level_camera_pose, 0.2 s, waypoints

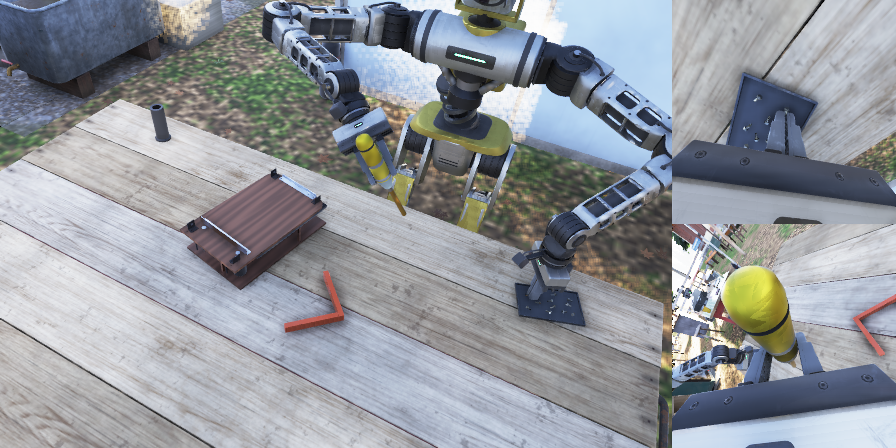R 128 622 784, 42 52 -74, -86 49 -14, 34. L 518 906 722, 0 100 0, 0 0 100, 2. Base. Camera 921, 4 70 71, 100 -6 0
R532655446542552426414549486034 L629727431500600500500500600002 B500500500

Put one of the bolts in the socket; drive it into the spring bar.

R532655446542552426414549486024 L630727430500600500500500600000
